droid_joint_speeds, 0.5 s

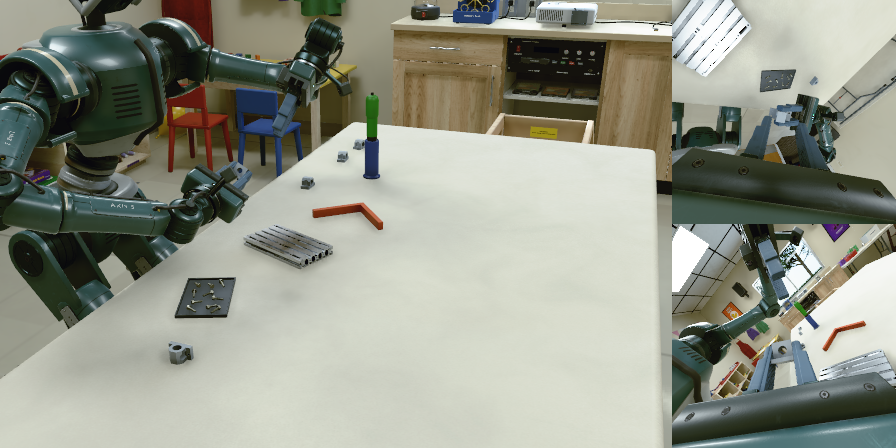R joints 63 62 -90 111 6 44 -92, 381 -74 218, -1 100 9, 86 5 -50, 24. L joints 74 26 -53 94 106 -90 -96, 434 4 293, -21 -62 -75, 34 -77 54, 35. Torso joints 355. Base. Camera 1052 -1245 682, -34 85 -39, 93 37 -1

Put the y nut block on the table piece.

[0.00, 0.00, 0.00, 0.00, 0.00, 0.00, 0.00, 0.99, -0.02, -0.24, -0.10, -0.19, 0.13, -0.15, -0.03, 0.69, 0.000, 0.000, 0.000, 0.000]
